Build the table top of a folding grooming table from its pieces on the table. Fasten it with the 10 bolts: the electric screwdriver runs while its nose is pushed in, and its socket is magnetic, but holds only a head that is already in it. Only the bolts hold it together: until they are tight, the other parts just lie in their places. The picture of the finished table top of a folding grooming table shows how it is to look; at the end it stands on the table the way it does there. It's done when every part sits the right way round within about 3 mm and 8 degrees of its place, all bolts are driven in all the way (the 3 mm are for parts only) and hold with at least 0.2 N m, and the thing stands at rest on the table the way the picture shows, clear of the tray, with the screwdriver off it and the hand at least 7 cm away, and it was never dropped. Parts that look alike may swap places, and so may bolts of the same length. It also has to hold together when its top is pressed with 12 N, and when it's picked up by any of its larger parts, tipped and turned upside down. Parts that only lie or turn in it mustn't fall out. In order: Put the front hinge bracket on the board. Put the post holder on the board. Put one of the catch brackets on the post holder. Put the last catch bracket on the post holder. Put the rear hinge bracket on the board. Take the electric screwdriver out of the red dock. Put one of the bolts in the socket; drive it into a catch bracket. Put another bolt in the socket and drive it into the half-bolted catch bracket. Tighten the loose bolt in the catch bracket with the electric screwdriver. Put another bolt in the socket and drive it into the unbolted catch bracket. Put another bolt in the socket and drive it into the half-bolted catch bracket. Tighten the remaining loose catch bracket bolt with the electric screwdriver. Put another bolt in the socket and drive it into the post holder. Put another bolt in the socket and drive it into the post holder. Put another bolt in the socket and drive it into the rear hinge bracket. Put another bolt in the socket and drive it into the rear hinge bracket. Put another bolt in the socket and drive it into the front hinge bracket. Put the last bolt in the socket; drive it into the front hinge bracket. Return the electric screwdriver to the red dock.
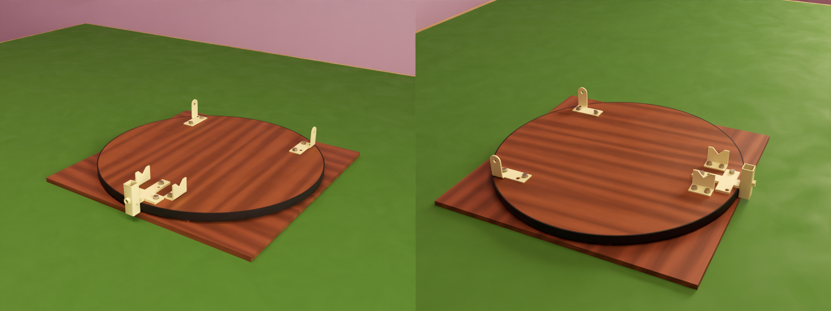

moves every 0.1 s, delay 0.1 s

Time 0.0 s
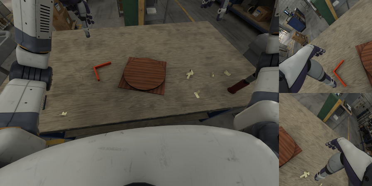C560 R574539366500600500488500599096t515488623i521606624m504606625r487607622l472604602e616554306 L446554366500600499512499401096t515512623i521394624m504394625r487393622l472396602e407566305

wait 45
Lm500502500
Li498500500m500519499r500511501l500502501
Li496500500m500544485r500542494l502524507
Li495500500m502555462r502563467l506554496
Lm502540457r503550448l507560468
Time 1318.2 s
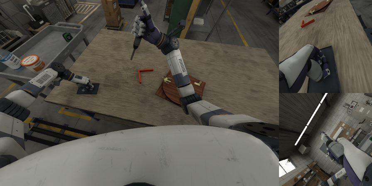C560 R496545352431463438448467579000t568594580i522536566m506532559r489529556l473536568e570613298 L406652343506597478402502479000t518461606i519445608m506457574r490460566l479461559e380582275

Lt500501500i500501499
Lt500498498i500503498m500500499r500500499l500500499
Lm500500497r500500497l500500497
hold
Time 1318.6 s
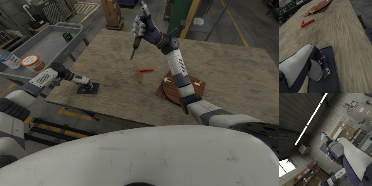C560 R496545352431463438448467579000t568594580i522536566m506532559r489529556l473536568e570613297 L406652343506597478402502479000t518460606i519447608m506457574r491460565l479461559e380582275

Lm500500497r500500497l500500497
L500499500m500500497r500500497
L500496499m500500497l500499498
L500493499m500500497r499499498
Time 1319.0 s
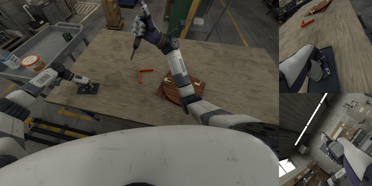C560 R496545352431463438448467579000t568594580i522536566m506532559r489529556l473536568e570613297 L406651343506597478402502479000t518460606i519447608m506457569r491460561l479461555e380582275

L499490500l500499499
L499491500m500499498l500499499
Lr500499499
hold
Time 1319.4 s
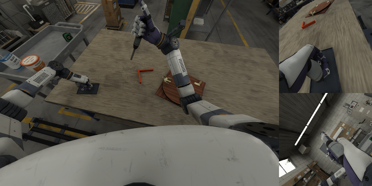C560 R496545352431463438448467579000t568594580i522536566m506532559r489529556l473536568e570613297 L406648343506597478402502479000t518460606i519447608m506456567r490459559l478459554e379581274

L500500500
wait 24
L500496500
R499500500 L500485500
R498500501 L501472500499500500500
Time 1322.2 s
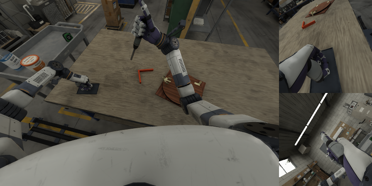C560 R496545352431463438448467579000t568594580i522536566m506532559r489529556l473536568e570613297 L406648343506597478402502479000t518460606i519447608m506456566r490458559l478459553e379580274

L507462501497497498500
L516460504493494495500
L530470510486488490500
L542484514481484487500e516504521
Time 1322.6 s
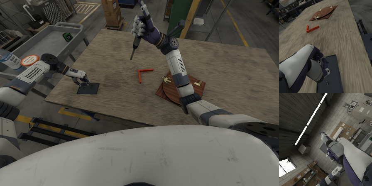C560 R496545353431463438448467579000t568594580i522536566m506532559r489529556l473536568e569613298 L409634343510596474403503475000t518460606i519447608m506456566r490458559l478459553e377576274

L547492515478481485500
L546494513478481485500
L546495512478481485500
L547494511479481485500
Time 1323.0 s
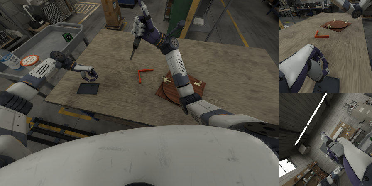C560 R496545353431463438448467579000t568594580i522536566m506532559r489529556l473536568e569613297 L428628348537581454414510450000t518460606i519447608m506456566r490458559l478459553e384580281

L550495511479481484500e512516503
L550496511479481485500
L550497511478481485500
L549497510479481485500
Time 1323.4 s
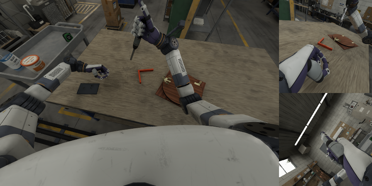C560 R496545353431463438448467579000t568594580i522536566m506532559r489529556l473536568e569613298 L449625352564554446432507427000t518460606i519447608m506456566r490458559l478459553e389586283

L546497508480482486500e508518494
L542497507481483487500
L537497507484485488500e510521491
L531497507487487490500
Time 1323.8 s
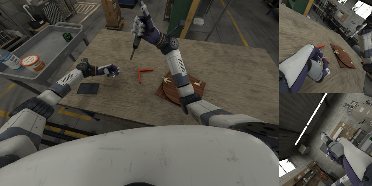C560 R496545353431463438448467579000t568594580i522536566m506532559r489529556l473536568e569613298 L467623356583527452451496413000t518460606i519448608m506456566r490458559l478459553e393594281

L526497506489490492500
L520498505492492494500
L511499502496496497500
hold
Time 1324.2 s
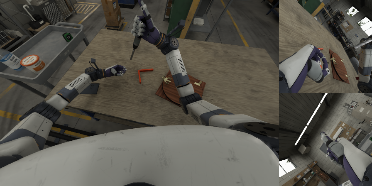C560 R496545353431463438448467579000t568594580i522536566m506532559r489529556l473536568e569613298 L481621359593507464465484408000t518460606i519448608m506456566r490458559l478459553e397600279

hold
hold
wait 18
Lt500497498
hold
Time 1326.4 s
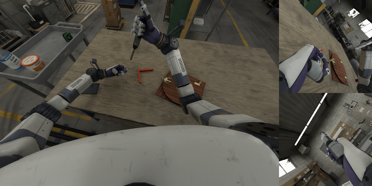C560 R496545353431463438448467579000t568594580i522536566m506532559r489529556l473536568e569613298 L481621360593506465466483407000t518460606i519448608m506456566r490458559l478459553e397600279

hold
hold
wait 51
R499501499501499500500 L500500500499501500500
R496510498501497500500 L500500500499504501500
